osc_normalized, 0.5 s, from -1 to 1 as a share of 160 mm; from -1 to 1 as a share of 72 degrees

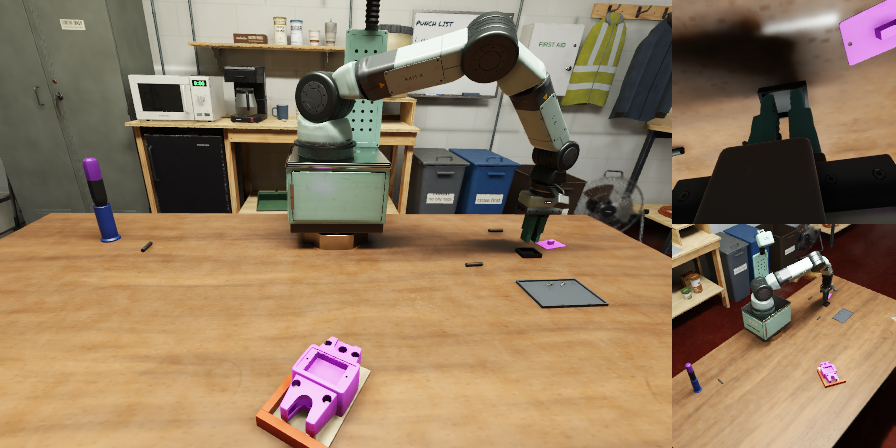R 107 520 808, 0 0 -100, -1 100 0, 14. Camera 877 -56 1187, -91 6 -41, 5 100 3

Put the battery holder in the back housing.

[0.072, -0.003, -0.160, 0.001, 0.000, -0.007, 0.71]
